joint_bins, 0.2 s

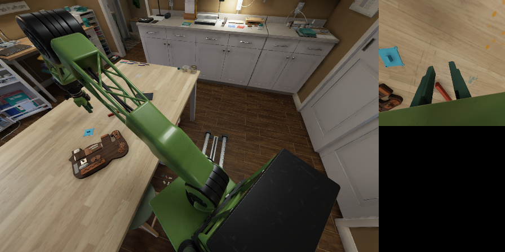R joints -16 51 81 0 48 -56, 964 253 61, 1 0 -100, 95 -31 1, 32. Torso joints 555. Base. Camera -2 145 710, 48 -41 -78, -65 -76 0

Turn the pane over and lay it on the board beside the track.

128 128 128 128 128 128 79 128 108 159 123
